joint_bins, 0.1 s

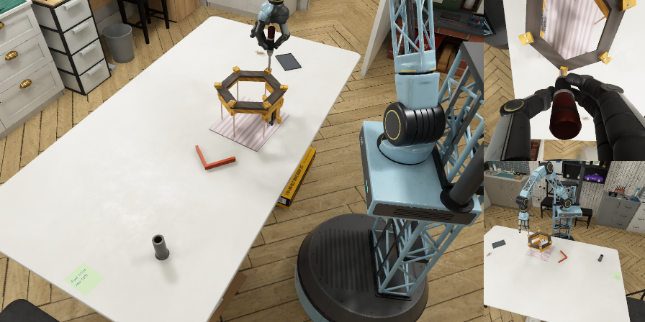R joints 73 31 36 95 -19 58 -16, 530 -503 332, 5 -1 -100, 96 -28 5, 14, tips 0 -23 174, 30 11 175, 0 14 177, -30 95 176. Torso joints 505. Base. Camera 464 934 1154, 9 -67 -73, -99 -13 0

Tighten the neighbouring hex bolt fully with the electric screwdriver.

128 127 128 127 129 129 127 1 128 128 128 128 128 128 128 128 128 128 128 128 128 128 128 128
